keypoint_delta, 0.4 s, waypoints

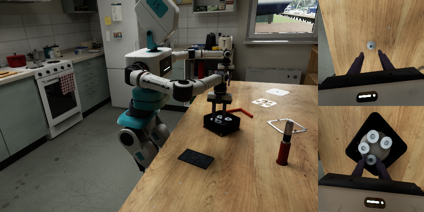R 315 580 1123, 1 100 0, 90 0 -44, 41. L 533 578 1783, -1 100 -1, 98 0 -17, 56. Base. Camera 650, -2 39 92, 100 5 0

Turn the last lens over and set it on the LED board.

R500500500536500482465500517 L506520517502500506501501499 B500500500
